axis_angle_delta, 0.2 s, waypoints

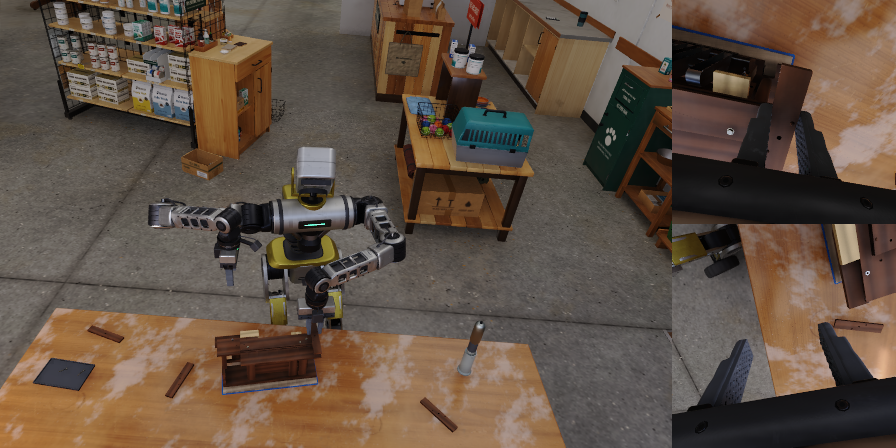R 301 -301 301, 0 0 -100, 99 -17 0, 62. L 457 -62 177, 0 -1 -100, 5 100 -1, 23. Base. Camera 1472 -316 1346, -78 23 -58, 22 97 8

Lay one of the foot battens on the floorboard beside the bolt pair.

right position: 0.0 0.0 0.0
left position: 0.0 -0.1 -0.3; rotation: 0.78 0.50 0.38 0.1; gripper: 0.0
base: 0.0 0.0 0.0
